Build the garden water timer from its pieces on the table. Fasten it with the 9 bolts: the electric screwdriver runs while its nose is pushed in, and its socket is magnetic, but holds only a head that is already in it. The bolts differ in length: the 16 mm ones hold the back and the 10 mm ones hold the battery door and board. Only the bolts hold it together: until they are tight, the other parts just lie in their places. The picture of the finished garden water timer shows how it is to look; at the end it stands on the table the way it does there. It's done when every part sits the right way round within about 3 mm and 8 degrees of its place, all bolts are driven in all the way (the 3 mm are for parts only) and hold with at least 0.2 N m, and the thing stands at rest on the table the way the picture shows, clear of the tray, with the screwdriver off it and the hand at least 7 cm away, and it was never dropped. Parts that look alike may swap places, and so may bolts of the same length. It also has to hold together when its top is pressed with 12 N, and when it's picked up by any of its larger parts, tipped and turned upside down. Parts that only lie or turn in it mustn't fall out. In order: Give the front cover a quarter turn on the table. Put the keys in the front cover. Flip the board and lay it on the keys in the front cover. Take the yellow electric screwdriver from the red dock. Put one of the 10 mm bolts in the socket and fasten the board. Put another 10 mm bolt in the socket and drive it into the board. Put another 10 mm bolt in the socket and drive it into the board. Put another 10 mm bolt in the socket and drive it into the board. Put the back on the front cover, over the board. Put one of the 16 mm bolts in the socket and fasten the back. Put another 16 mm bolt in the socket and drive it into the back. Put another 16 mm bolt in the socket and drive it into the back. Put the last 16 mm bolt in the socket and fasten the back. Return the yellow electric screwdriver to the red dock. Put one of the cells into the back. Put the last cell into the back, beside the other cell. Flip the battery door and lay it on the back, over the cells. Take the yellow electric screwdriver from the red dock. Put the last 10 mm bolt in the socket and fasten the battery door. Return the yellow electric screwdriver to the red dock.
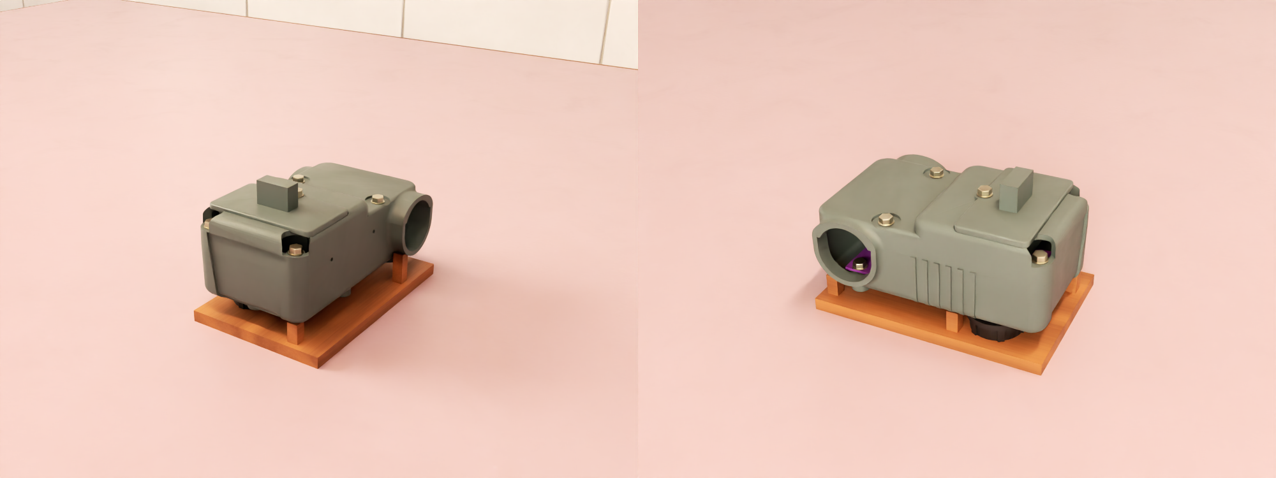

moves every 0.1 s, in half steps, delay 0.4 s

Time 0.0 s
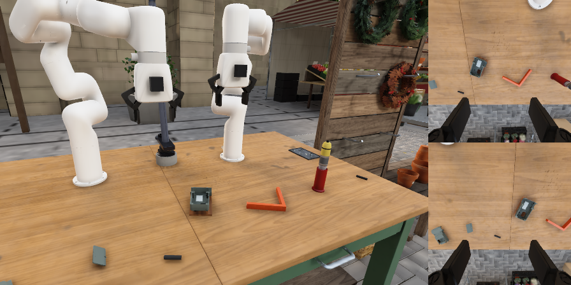C520 R459546416500600500592500540089e365482465 L517538444500600500592500540089e539483548

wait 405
R498500499500502500500 L500502500
R491504492500514500500 L497510497500502500500
R481510479500530500496 L493524491500504500500
R464520461500552500500 L482548481500510500500
R449526446500572500493 L472570473500512500497
R436534436500582500500 L467586471500514500500
R429538433500582500497 L465590470500516500495
R425542431500580500500 L461594468500518500506
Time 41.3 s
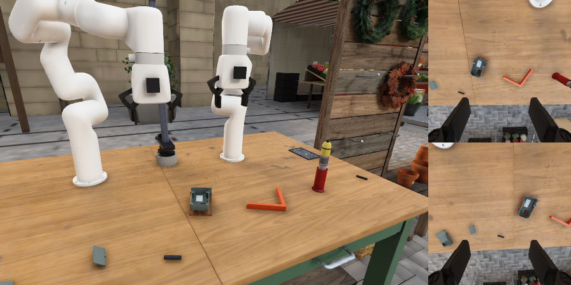C520 R457548413500600500597500525088e364482466 L516541443500600500593500538089e539483546

R424540433500574500500 L456594466497518501500
R424538438498564499497 L458592465497516501500
R416540436498560499494 L458596465497516501497
R420540442500554500500 L460590466497516501500
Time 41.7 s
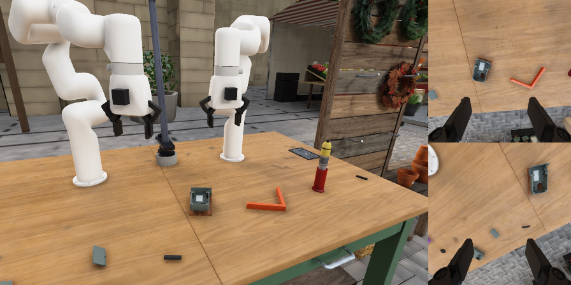C520 R445554401500600500597500474078e363482468 L510557437500600501596500529083e536482540

R419542444499550502497 L459586468497516501496
R419544444499544502500 L462582471497516501500
R420544442498538499497 L468576473497514501500
R421544445498532499500 L477556477497512501500
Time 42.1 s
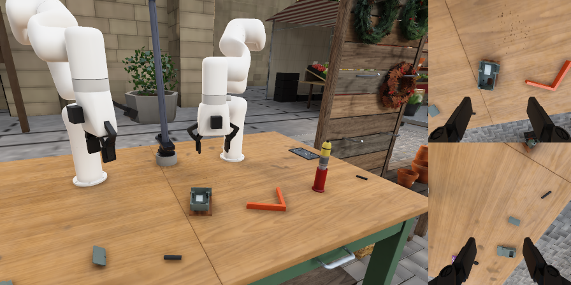C520 R428563387500600500571500430072e363482470 L501577430500600501599500517084e529481526

R416544447500528500497 L484540487
R415544449500524500500 L493518491497504501500
R415544449497522501500
R412548452497520501497 L500500500500500500500
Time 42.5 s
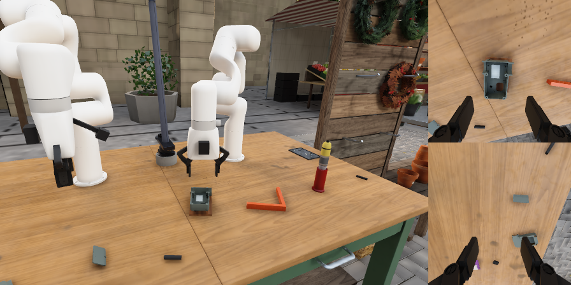C520 R412572374500600501544500410065e367482467 L494594424500600501600500506080e521484513

R411546458498516499493
R408548461500514500500 L500500500
R410548466500510500500
R407546467497508501497
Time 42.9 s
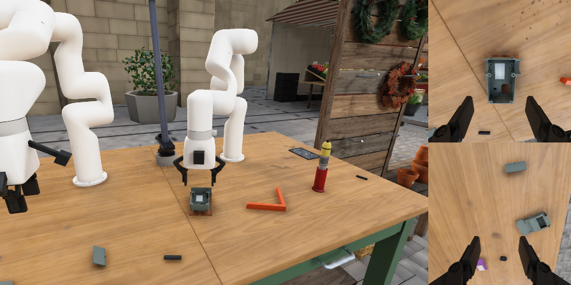C520 R393582363500600501526501403062e373481460 L491599422500600500600500501080e518485509

R399546466497508501493
R410544466498506499500
R410546466e520534426
R413542470499504502497
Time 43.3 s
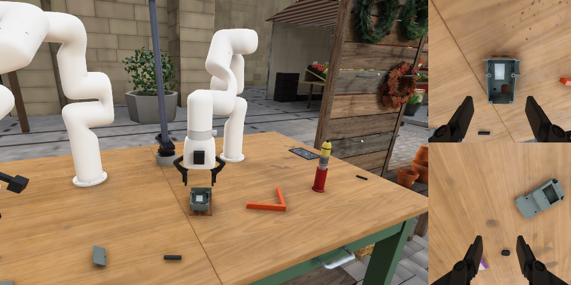C520 R375592354500600501516501401055e380483449 L491599422500600500600500502080e518485509

R419536476499502502496
R433526485
R458518491498500499500
R483510493
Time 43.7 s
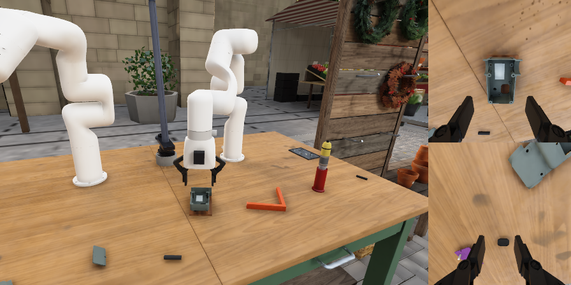C520 R354602347501600500511500401048e385489434 L491599422500600500600500502080e518485509

hold
hold
hold
hold
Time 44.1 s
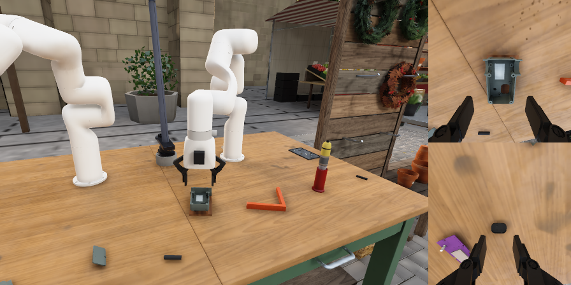C520 R340608343500600500510500400044e384495424 L491599422500600500600500502080e518485509

hold
hold
hold
hold
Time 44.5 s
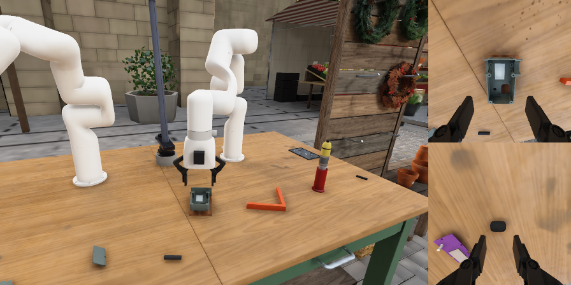C520 R339608343500600500510500400044e384495423 L491599422500600500600500502080e518485509

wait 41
L500506500
L501520498
L501536498
L503542497
L503540497
L503540497
L501534498500502500500
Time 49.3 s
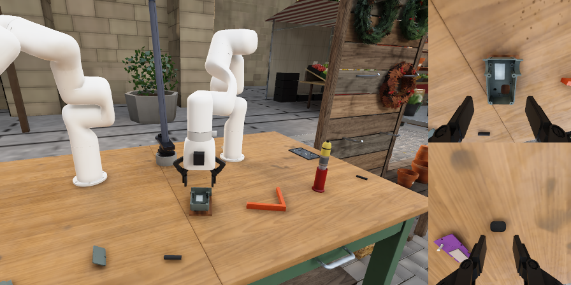C520 R339608343500600500510500400044e384495423 L491602421500600500600500502080e517486507

L502526501
L500514500
hold
hold
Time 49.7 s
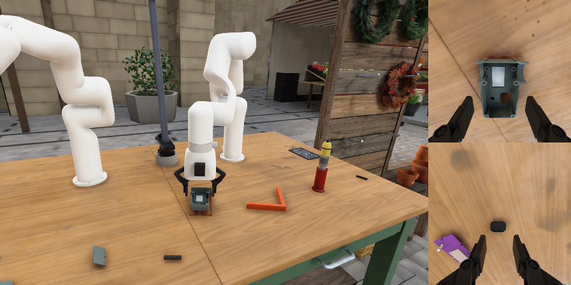C520 R339608343500600500510500400044e384495423 L492610421500600501600500502080e516488503

L501500498
L500500500500500500473
hold
L500500500
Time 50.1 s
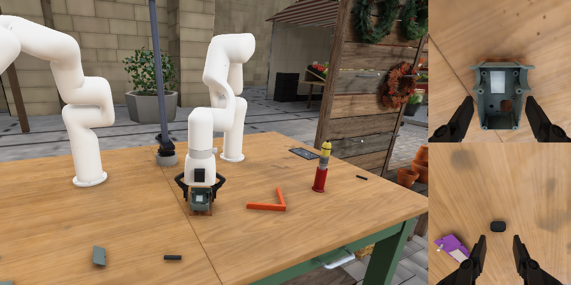C520 R339608343500600500510500400044e384495423 L492614421500600501600500501080e515489501

hold
hold
hold
hold
hold
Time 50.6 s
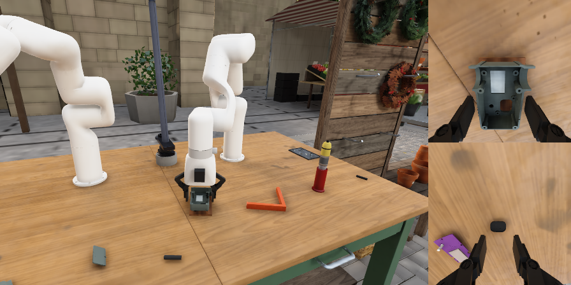C520 R339608343500600500510500400044e384495423 L492614421500600501600500501075e515489501

hold
hold
hold
hold
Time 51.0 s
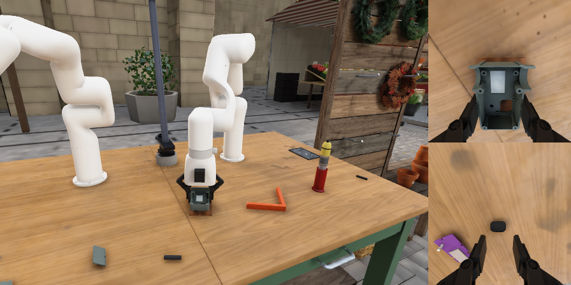C520 R339608343500600500510500400044e384495423 L492614421500600501600500501062e515489501

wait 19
L500496500500498500500
L500490500500494500500
L499486502498482499500
L503490503500458500500
L503496503500438500500e490498509
L506500501500424500500
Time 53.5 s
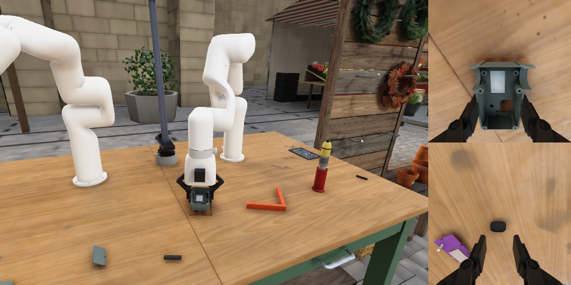C520 R339608343500600500510500400044e384495423 L492613421500600501600500502062e515489501

L503500503500416500500
L507500503500410500500
L503498503500412500500
L506500502501414498500
